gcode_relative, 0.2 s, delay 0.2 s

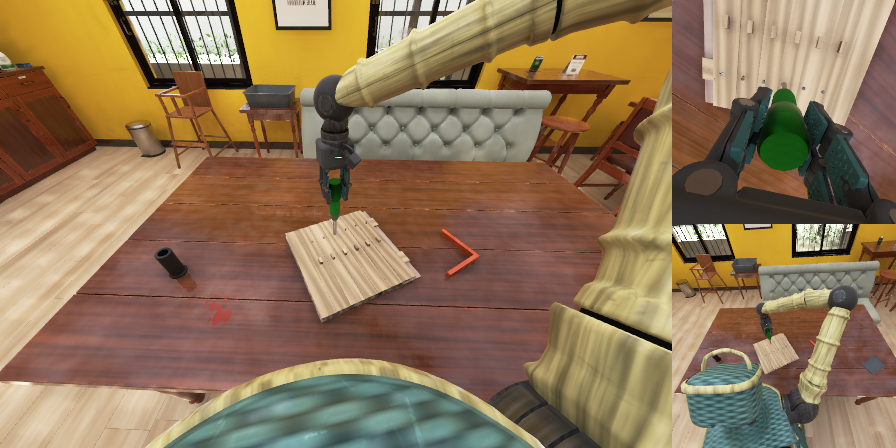R 629 -113 187, 0 0 -100, -14 99 0, 36. Base. Camera 130 -17 550, 71 -14 -69, -20 -98 0

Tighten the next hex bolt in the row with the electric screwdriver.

G91 G1 X-0.1 Y-0.1 Z4.4 A0.0 B0.0 C0.0 S0.0
